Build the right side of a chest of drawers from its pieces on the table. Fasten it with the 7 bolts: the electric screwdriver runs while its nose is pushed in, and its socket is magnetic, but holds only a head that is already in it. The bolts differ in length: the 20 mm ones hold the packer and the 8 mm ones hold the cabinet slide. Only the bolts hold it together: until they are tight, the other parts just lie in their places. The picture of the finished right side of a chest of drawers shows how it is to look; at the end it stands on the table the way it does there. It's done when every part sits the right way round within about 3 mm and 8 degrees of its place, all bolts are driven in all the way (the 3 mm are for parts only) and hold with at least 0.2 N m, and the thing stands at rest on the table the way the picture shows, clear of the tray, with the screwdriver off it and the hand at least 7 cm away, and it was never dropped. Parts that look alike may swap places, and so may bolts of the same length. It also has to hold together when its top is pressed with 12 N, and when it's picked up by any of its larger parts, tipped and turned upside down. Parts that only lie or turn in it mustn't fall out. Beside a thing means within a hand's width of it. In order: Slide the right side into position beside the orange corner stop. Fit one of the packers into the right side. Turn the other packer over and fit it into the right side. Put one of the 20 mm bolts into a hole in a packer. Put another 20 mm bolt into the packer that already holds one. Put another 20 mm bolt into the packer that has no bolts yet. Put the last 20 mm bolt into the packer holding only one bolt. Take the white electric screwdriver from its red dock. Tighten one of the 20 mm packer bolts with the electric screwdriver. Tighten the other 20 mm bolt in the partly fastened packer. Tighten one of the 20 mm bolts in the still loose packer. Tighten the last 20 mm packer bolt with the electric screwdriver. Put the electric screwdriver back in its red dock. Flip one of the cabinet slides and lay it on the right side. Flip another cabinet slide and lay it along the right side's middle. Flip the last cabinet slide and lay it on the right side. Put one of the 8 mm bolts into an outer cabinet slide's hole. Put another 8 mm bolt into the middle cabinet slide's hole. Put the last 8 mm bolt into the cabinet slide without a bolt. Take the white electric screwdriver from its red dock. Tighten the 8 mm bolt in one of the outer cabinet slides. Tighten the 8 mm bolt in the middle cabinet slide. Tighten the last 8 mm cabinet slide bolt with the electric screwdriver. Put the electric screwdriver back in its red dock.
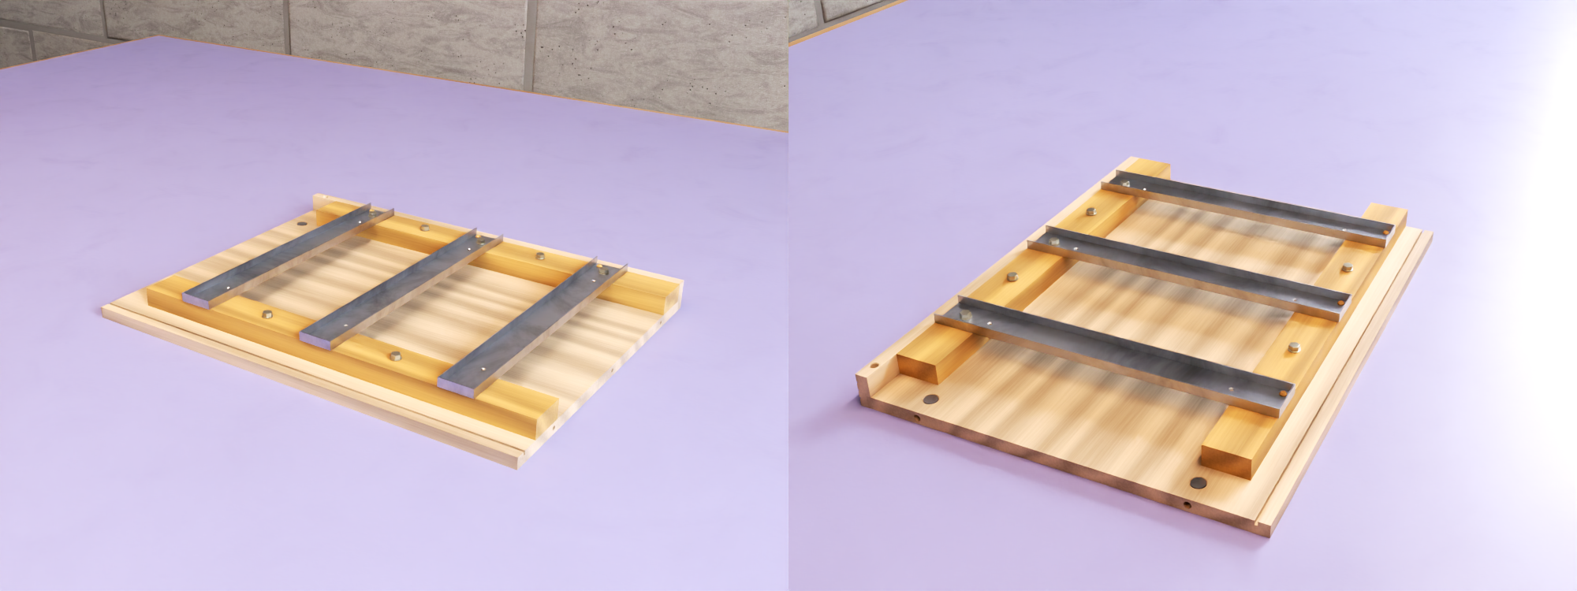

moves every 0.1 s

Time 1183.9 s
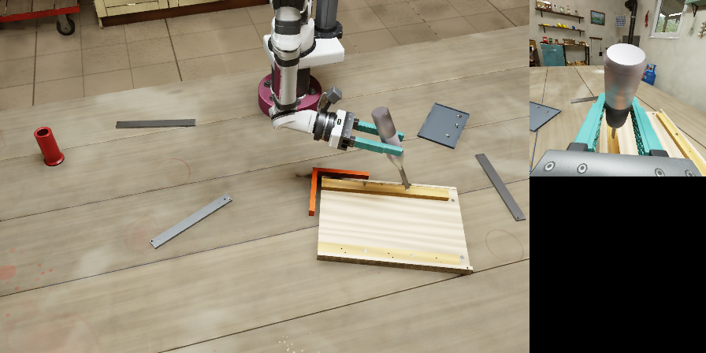C547 R566687444596508475474500403036

hold
hold
hold
hold
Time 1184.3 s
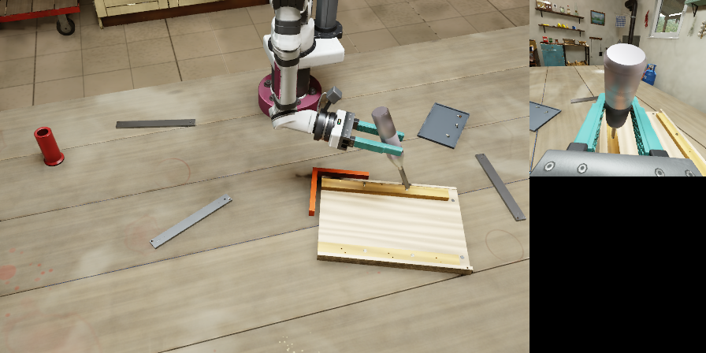C547 R566687444596508475475500403036

hold
hold
hold
hold
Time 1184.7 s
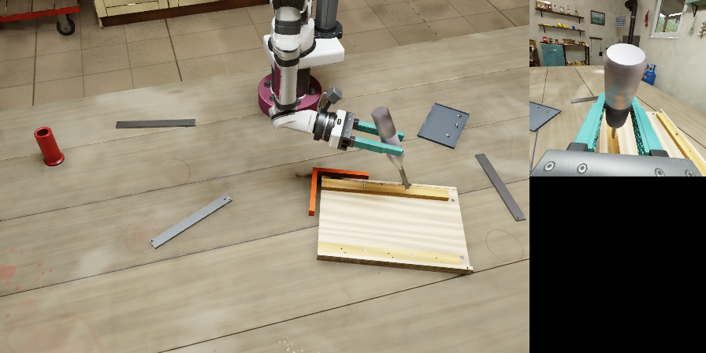C547 R566687444596508475475500403036

hold
hold
hold
hold
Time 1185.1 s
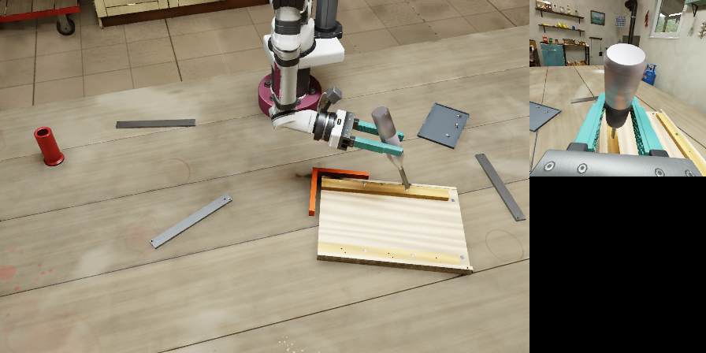C547 R566687444596508475474500403036

hold
hold
hold
hold
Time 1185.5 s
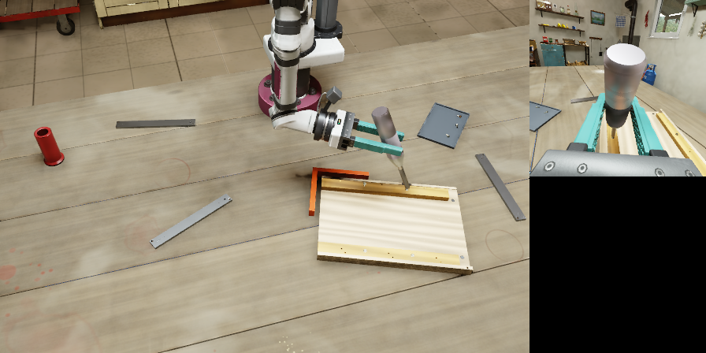C547 R566687444596508475475500403036

hold
hold
hold
hold
